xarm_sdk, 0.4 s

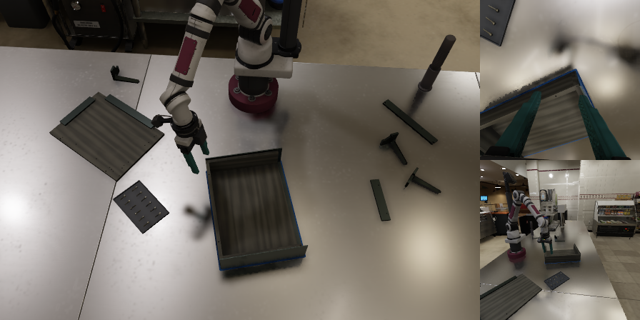R 359 -127 119, 5 17 -98, -95 31 1, 56. Camera 981 36 1108, -54 -5 -84, -8 100 0
arm.set_servo_cartesian([358.9, -127.5, 119.2, 179.6, 10.0, -108.3])
arm.set_gripper_position(595)

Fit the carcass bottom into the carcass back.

arm.set_servo_cartesian([345.4, -149.6, 120.0, 177.2, 14.1, -125.6])
